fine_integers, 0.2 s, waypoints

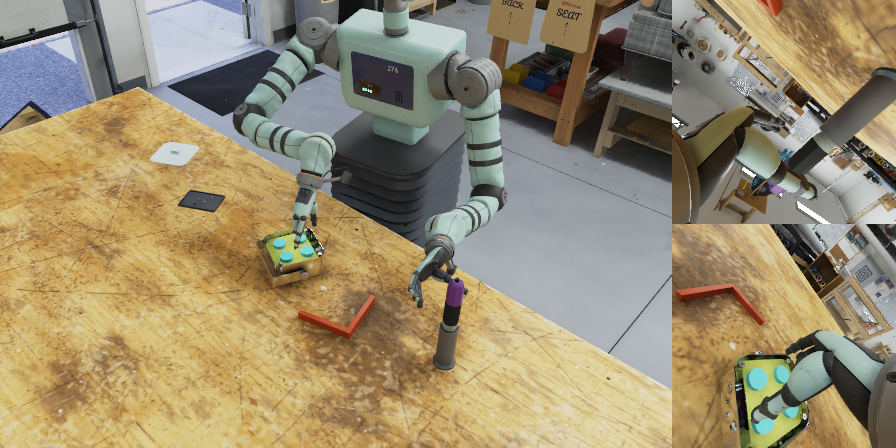R 512 38 106, 2 1 -100, 99 16 2, 59, tips 13 -9 103, 13 88 104, 5 37 62. L 566 424 153, 60 80 0, -80 60 0, 81, tips 12 10 103, 20 -89 104, 6 -90 106. Base. Camera 1424 748 1026, -65 -45 -61, -56 83 0
51218,3823,10622,20296,23844,360,5888,1259,-932,10348,1288,8768,10402,506,3664,6235,56573,42354,15274,-7303,14489,7239,8060,1247,1021,10303,2019,-8902,10435,585,-8973,10565,0,0,0

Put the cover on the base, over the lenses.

50620,1744,10559,20707,23485,335,5309,1253,-599,10440,1285,8340,10496,504,3663,6223,56563,42326,15291,-7278,14475,7239,8060,1249,983,10392,2014,-8918,10450,579,-8908,10563,3,16,0
